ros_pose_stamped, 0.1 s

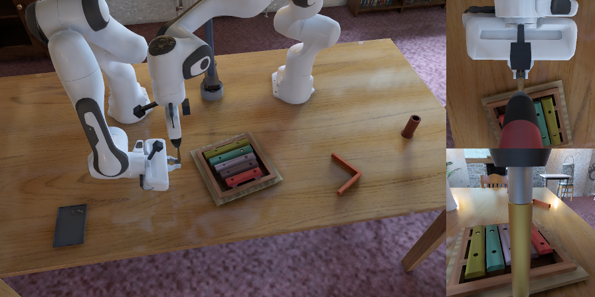R 455 -186 109, 0 99 -15, 100 0 0, 2. L 455 -177 306, 0 0 -100, -100 0 0, 35. Camera 1261 -161 1137, -63 11 -77, 16 99 0
right_pose: {position: {x: 0.4548, y: -0.1861, z: 0.1094}, orientation: {x: -0.537, y: -0.533, z: -0.462, w: 0.462}}
right_gripper: {position: 0.0016}
left_pose: {position: {x: 0.4551, y: -0.1771, z: 0.3057}, orientation: {x: -0.707, y: 0.707, z: 0.002, w: 0.001}}
left_gripper: {position: 0.0351}

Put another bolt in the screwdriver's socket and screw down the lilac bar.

right_pose: {position: {x: 0.4549, y: -0.1861, z: 0.1096}, orientation: {x: -0.537, y: -0.533, z: -0.462, w: 0.462}}
right_gripper: {position: 0.0000}
left_pose: {position: {x: 0.4557, y: -0.1766, z: 0.3007}, orientation: {x: -0.707, y: 0.707, z: 0.001, w: 0.001}}
left_gripper: {position: 0.0253}
